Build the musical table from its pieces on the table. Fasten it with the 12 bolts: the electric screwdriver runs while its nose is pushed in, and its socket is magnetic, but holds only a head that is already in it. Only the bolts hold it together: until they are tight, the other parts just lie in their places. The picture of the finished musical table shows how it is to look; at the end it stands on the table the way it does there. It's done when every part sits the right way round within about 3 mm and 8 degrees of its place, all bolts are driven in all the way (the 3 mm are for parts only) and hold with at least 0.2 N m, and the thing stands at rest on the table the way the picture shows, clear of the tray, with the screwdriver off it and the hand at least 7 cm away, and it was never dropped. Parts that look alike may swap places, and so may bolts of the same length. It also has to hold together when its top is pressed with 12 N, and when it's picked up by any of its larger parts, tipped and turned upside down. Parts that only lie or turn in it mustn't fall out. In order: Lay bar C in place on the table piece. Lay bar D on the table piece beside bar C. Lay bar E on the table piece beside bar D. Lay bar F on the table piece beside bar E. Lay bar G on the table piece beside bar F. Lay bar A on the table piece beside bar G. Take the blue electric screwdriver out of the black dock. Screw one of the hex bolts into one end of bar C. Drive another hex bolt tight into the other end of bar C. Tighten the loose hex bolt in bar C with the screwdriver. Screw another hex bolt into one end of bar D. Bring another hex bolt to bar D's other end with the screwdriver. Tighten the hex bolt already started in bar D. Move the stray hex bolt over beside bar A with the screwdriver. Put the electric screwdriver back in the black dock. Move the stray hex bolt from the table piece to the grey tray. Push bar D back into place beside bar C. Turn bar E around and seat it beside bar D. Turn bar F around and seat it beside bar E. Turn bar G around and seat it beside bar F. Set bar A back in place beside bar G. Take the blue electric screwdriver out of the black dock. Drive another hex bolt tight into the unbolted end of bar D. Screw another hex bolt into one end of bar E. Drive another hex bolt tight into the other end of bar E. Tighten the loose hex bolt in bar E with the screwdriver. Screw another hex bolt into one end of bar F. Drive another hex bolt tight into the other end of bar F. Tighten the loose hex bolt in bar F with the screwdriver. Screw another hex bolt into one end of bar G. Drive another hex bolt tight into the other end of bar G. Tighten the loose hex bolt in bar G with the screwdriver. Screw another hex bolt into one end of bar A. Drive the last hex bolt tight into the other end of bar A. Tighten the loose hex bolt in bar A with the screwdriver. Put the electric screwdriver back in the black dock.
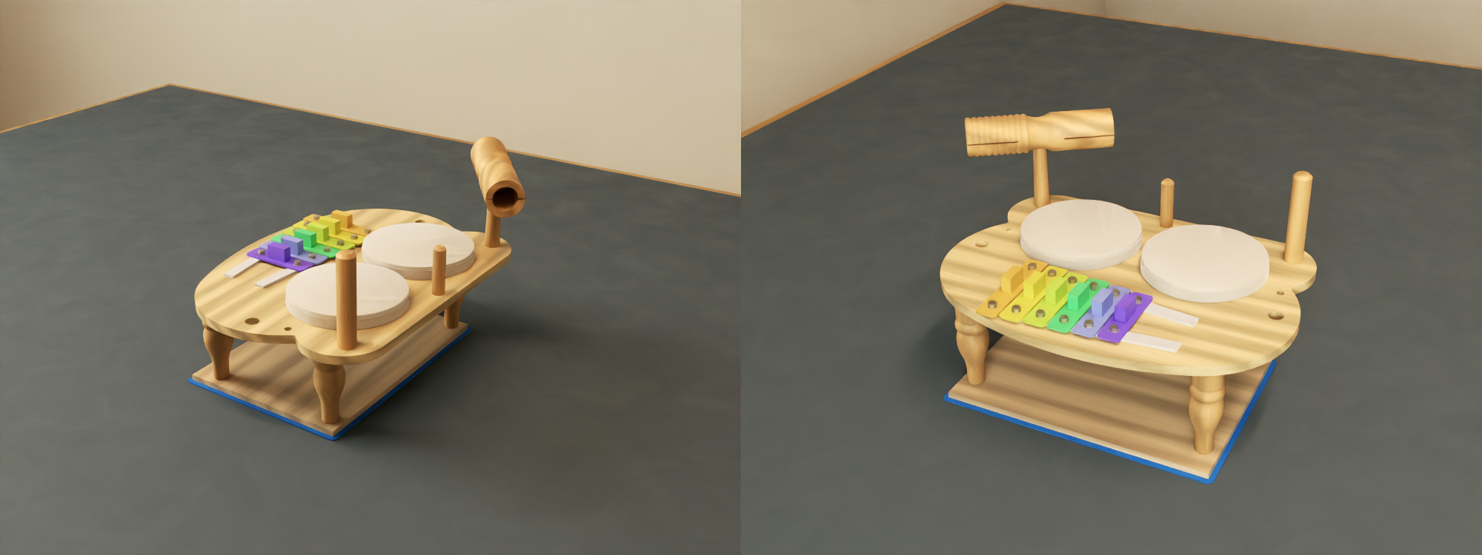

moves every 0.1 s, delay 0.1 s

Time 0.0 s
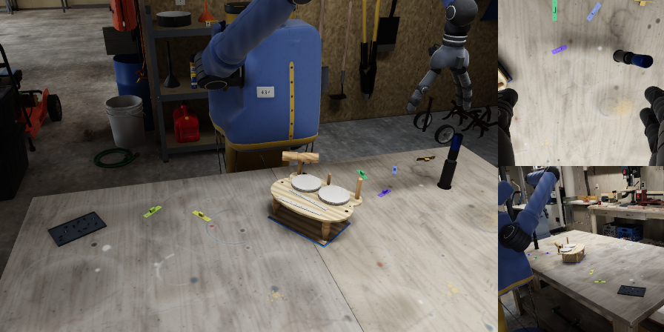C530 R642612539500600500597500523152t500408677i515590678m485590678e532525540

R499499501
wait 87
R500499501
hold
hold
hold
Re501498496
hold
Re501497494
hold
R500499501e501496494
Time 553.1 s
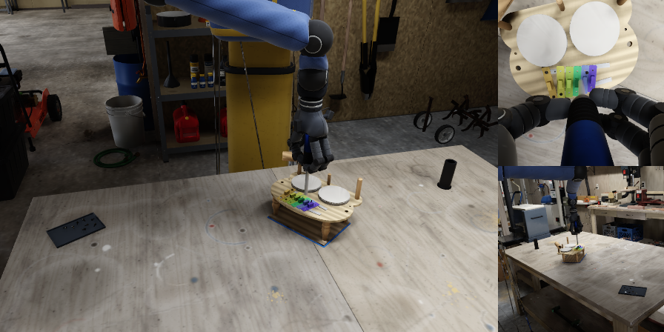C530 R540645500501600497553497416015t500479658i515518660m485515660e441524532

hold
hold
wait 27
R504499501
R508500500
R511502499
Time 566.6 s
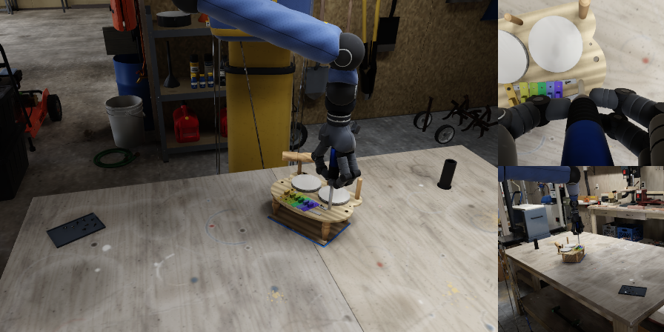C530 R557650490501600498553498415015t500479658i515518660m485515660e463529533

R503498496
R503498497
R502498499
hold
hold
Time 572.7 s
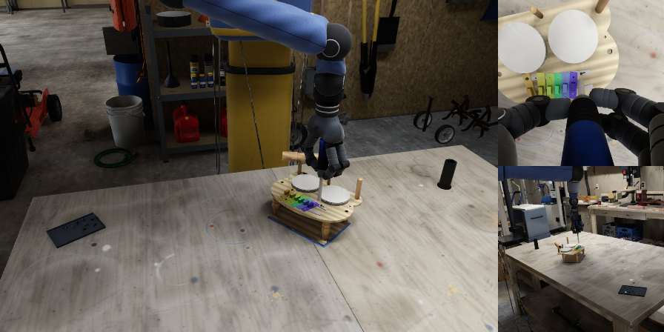C530 R549645494501600498554498416015t500479658i515518660m485515660e453526532

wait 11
R502499502
R503501503
R504502504
R504502503
R503501503
R503501503
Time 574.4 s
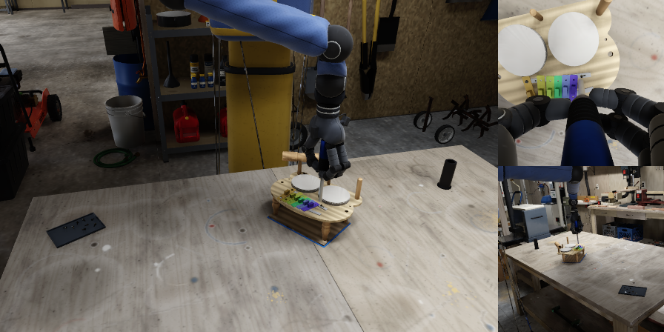C530 R550647495501600498554498416015t500479658i515518660m485515660e454527532

R503502502e505501500
R503503502
R502502502
R501502502
R501502502
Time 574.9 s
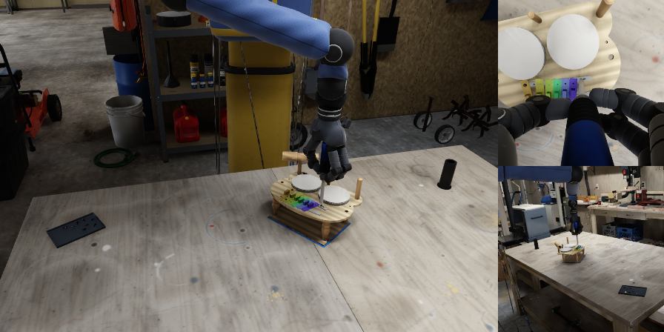C530 R551649495501600498554498416015t500479658i515518660m485515660e455528532

hold
R501500501
R501500501
R501501501
hold
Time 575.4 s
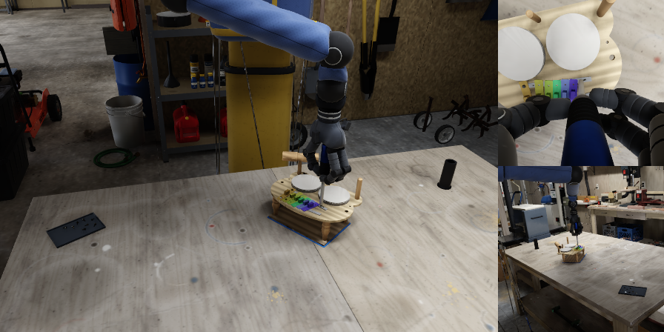C530 R551650495501600498554498416015t500479658i515518660m485515660e455529533

R501500501
R501500501
R501498501
hold
hold
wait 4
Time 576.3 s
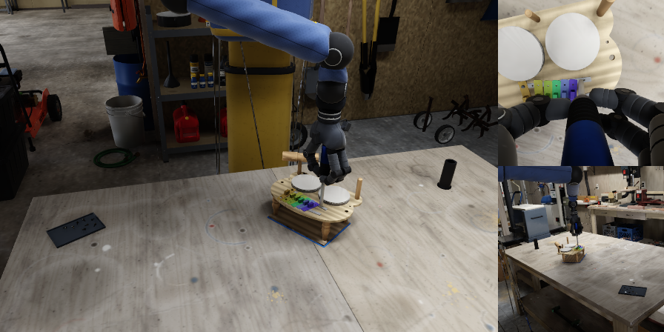C530 R552651495501600498554498416015t500479658i515518660m485515660e456529533

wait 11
R502499501
R502499500
R503498498
R505498497
R506498497
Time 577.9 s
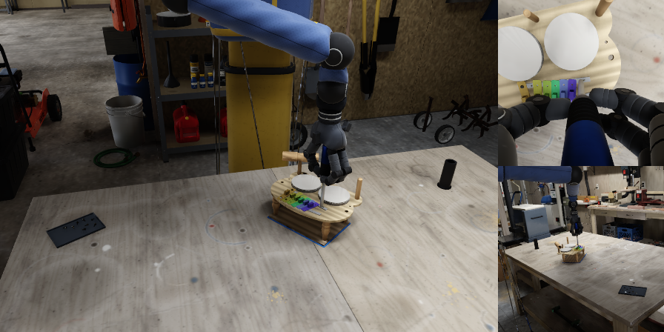C530 R552651494501600498554498416015t500479658i515518660m485515660e457529533

R506498497
R505498496
R504498497
R503498498
R503498499499500500500
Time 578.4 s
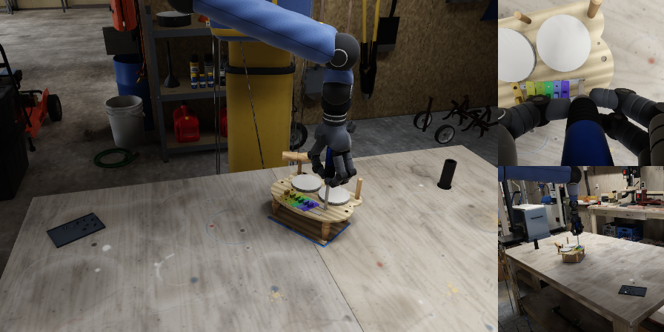C530 R555651492501600498554498416015t500479658i515518660m485515660e460529533

R503499499
R503500499
R503499499
R503499499
R503498498
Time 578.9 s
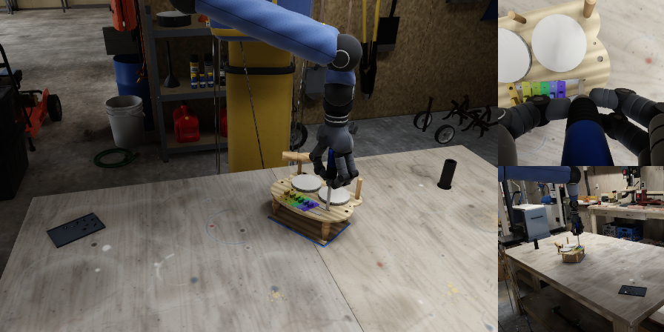C530 R556651491501600498554498416015t500479658i515518660m485515660e462530533

R503498498
R503498497
R503498496
R504499495
R503499496
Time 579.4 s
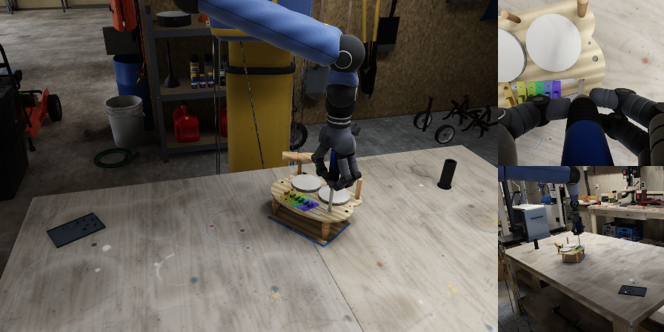C530 R557651489501600498554498416015t500479658i515518660m485515660e463530533

R502498499
hold
hold
R501496501
R502494501
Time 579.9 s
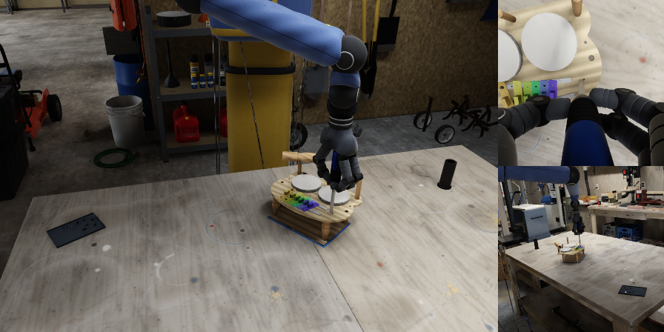C530 R558651487501600498554498416015t500479658i515518660m485515660e465530533

R501493502
R500491502
R498488499
R494485496
R491486494
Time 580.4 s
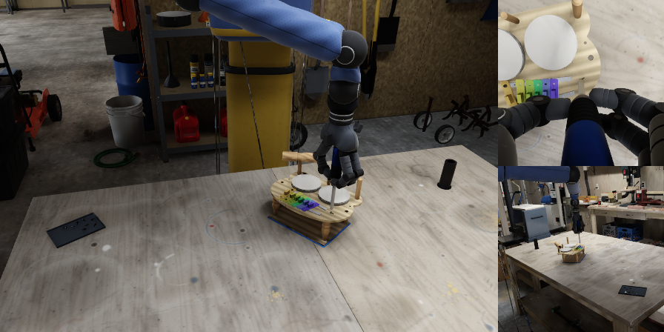C530 R557648487501600498554498416015t500479658i515518660m485515660e464528533

R494491497
R499496500
hold
hold
hold
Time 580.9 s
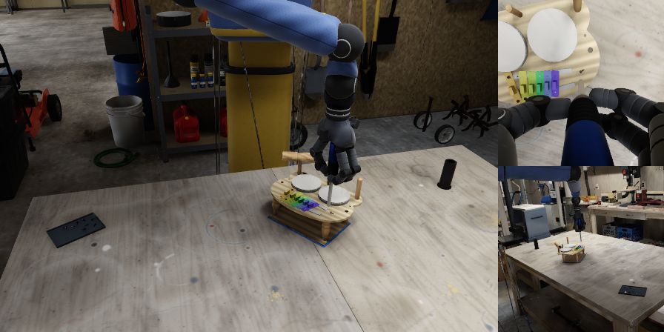C530 R555645486501600498554498416015t500479658i515518660m485515660e462526532

hold
hold
hold
hold
hold
hold
hold
hold
hold
hold
hold
Ri500484491
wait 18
R501499502
R503501503
R504502503
R504503504
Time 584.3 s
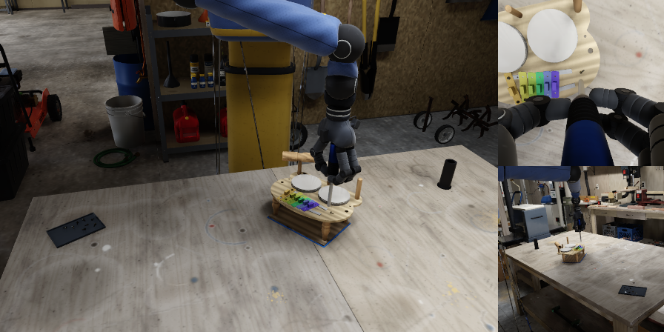C530 R555645486501600498554498416015t500479658i515518660m485515660e462526533

R504503504
R504502503
R503502502
R502502503e506501501
R502502503
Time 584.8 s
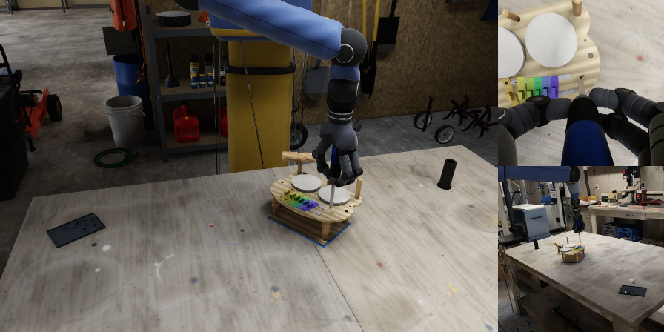C530 R557648487501600498554498416015t500479658i515518660m485515660e463528533

R502502502
R502503502
R502502502
R501502502
R501501502
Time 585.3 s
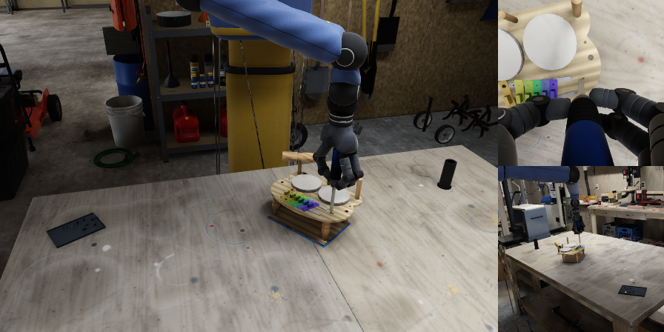C530 R558650488501600498554498416015t500479658i515518660m485515660e465529533

R501500502
R501500502
hold
R500499500
R500500500
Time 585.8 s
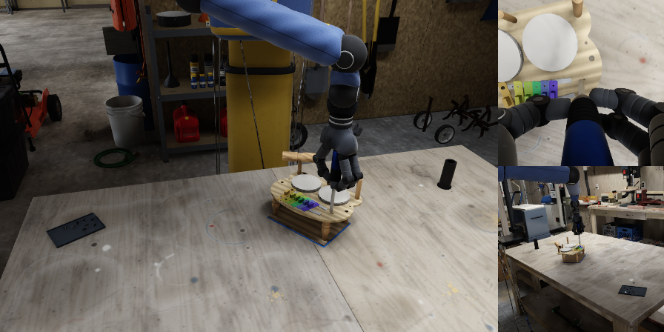C530 R558651488501600498554498416015t500479658i515518660m485515660e465529533

hold
R501499502
R501498501
hold
hold
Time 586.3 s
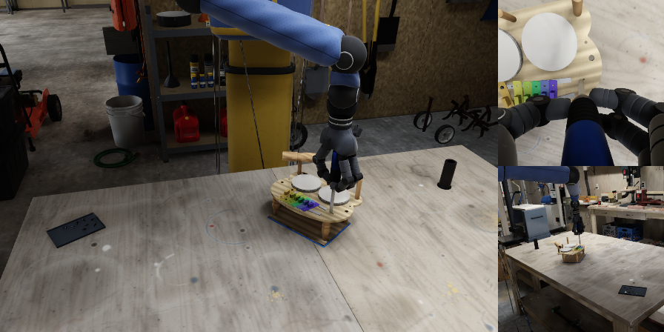C530 R557651487501600498554498416015t500479658i515518660m485515660e465530534

hold
hold
hold
hold
hold
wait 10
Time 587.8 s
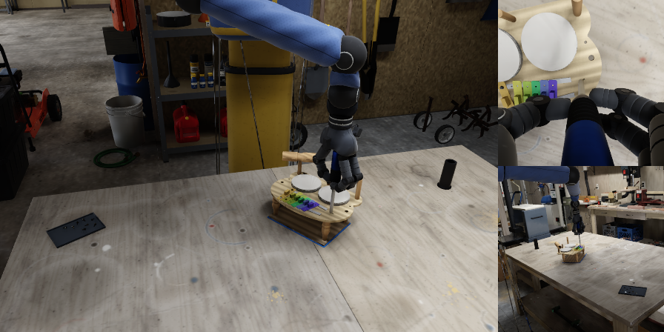C530 R558651487501600498554498416015t500479658i515518660m485515660e465530534

hold
R501499501500499500500
R500499501500496500500
R500499501500492500500
R501499500500487500500
R501499500500482500500
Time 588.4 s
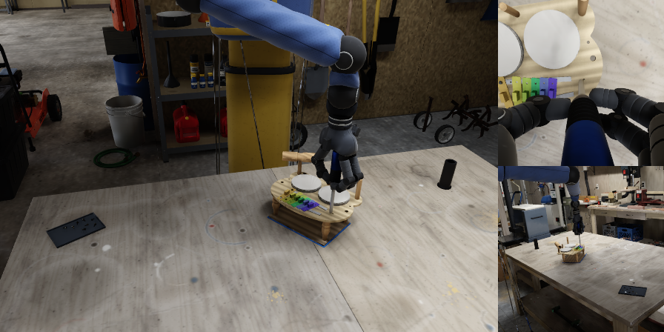C530 R557652487501600498562498421015t500480658i515518660m485515660e465529533

R501499500500478500500
R501499500500476500500
R501499500500476500500e506491499
R500499500500476500500
R501500500500476500500
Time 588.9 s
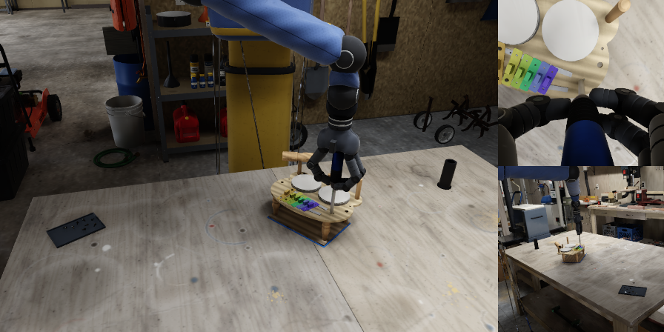C530 R558652487502600499589498454015t500480658i515518660m485515660e466525533

R501500499500475500500
R501500500500475500500
R501500501499476500500e508491500
R502499501499476500500
R502499500500475500500
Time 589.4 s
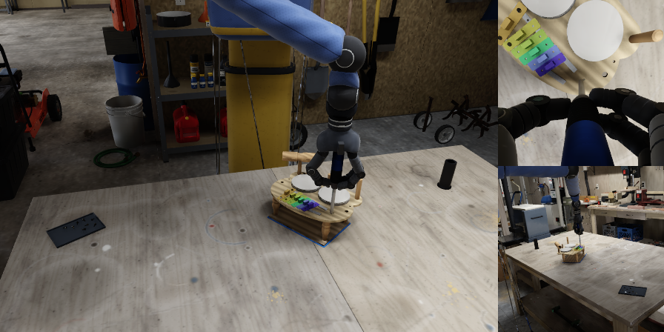C530 R558652486503600499600497500015t500480658i515518660m485515660e468519532

R501499501500476500500
R501499500500476500500
R501499500500476500500e511491501
R501499500500476500500
R501499500500476500500
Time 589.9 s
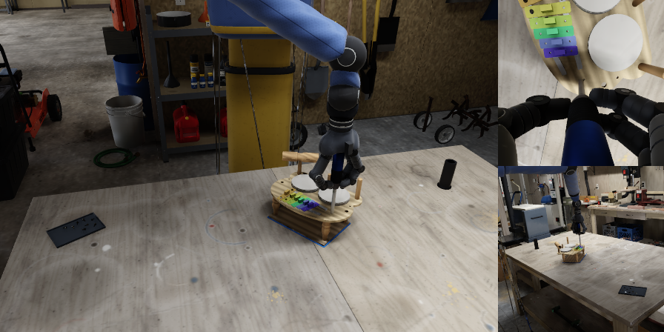C530 R558652486503600501589497545015t500480658i515518660m485515660e472513532

R502499501500475500500
R501499501499475500500
R501499500500476500500e505501501
R501500500500476500500e504506501
R501500501500475500500e502509501
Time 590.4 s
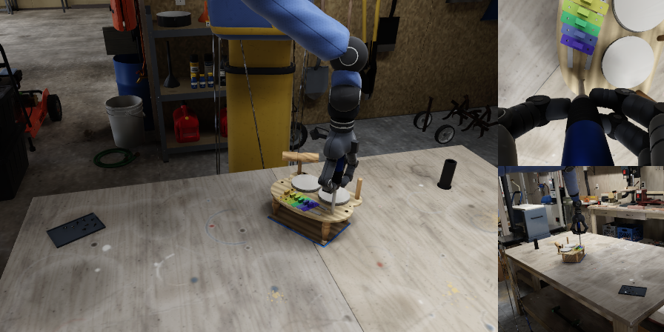C530 R559652485502600502555497584015t500480658i515518660m485515659e475510533

R501498501500475500500
R501500501500476500500e506505501
R502499500500476500500e504508501
R501500501500476500500
R501500501500476500500e506505502
